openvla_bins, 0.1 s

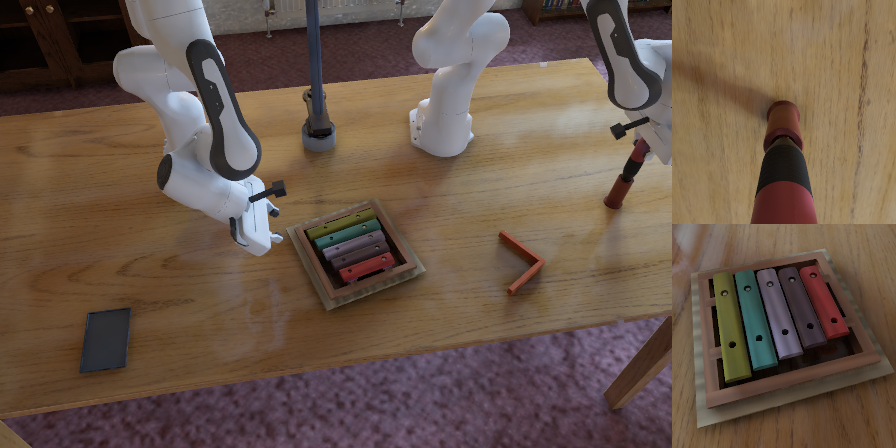R -137 0 1275, 70 37 61, 16 76 -63, 60. L 744 -184 1379, -1 64 77, -16 -76 63, 35. Camera 1137, 0 -64 -77

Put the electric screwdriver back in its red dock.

128 128 128 128 128 128 191 128 128 129 128 128 128 81
